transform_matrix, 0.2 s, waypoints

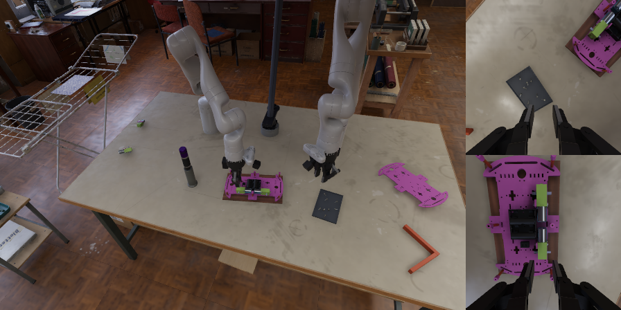R 462 -29 861, 0 1 -100, 98 18 0, 28. L 410 293 931, 0 1 -100, -64 -76 -1, 29. Camera 1136 250 1712, -66 -28 -69, -32 94 -8
right matrix: -0.178 0.984 -0.004 0.462 0.984 0.178 0.011 -0.029 0.011 -0.003 -1.000 0.861; gripper: 0.028
left matrix: 0.765 -0.644 0.001 0.410 -0.644 -0.765 0.008 0.293 -0.004 -0.006 -1.000 0.931; gripper: 0.029

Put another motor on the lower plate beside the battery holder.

right matrix: 0.206 0.978 -0.002 0.553 0.978 -0.206 0.021 -0.115 0.020 -0.006 -1.000 0.890; gripper: 0.031
left matrix: 0.765 -0.644 0.001 0.410 -0.644 -0.765 0.008 0.293 -0.004 -0.007 -1.000 0.931
